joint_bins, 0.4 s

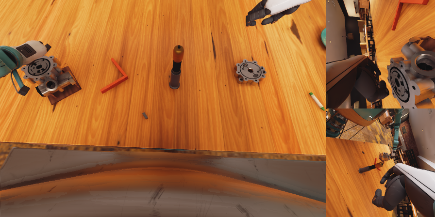R joints 88 57 -77 88 119 -67 -86, 531 -245 283, 35 12 -93, -23 97 3, 10, tips 17 30 107, 18 64 108, 7 44 74. L joints 17 77 -34 107 14 -34 12, 510 486 145, 42 58 -70, -82 57 -2, 10, tips 17 -29 106, 18 -65 108, 6 -44 74. Torso joints 321. Base. Head 3 66. Camera 122 3 593, 40 2 -92, 4 -100 0

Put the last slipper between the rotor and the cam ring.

128 128 128 128 128 128 128 25 128 128 128 128 128 128 128 128 128 128 128 128 128 129 128 127 28 128 128 128 128 128 128 128 128 128 128 128 128 128 128 128
